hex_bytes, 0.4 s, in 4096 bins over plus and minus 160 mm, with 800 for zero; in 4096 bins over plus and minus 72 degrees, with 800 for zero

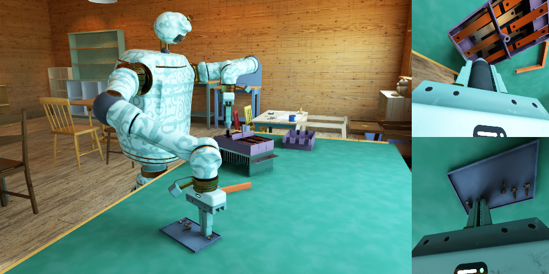R -6 429 724, 0 100 0, -64 0 77, 4. L 95 236 1317, -1 100 0, -6 0 -100, 37. Base. Camera 445, 0 23 97, 100 1 0

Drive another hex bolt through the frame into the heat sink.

800800800800800800FFF800800800800800800C16800800800
